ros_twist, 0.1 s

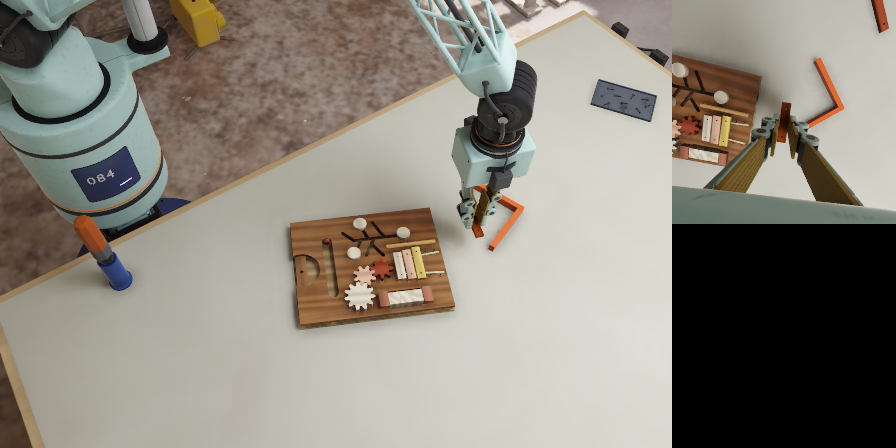R 665 593 90, 1 3 -100, 34 94 3, 16. Base. Camera 1094 -7 1103, -47 29 -83, 54 84 -1

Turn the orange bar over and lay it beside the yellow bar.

twist: {linear: {x: 0.043, y: -0.214, z: -0.025}, angular: {x: -0.02, y: -0.02, z: -0.26}}
gripper: {position: 0.000}
cmd_vel: {linear: {x: 0.000, y: 0.000}, angular: {z: 0.00}}
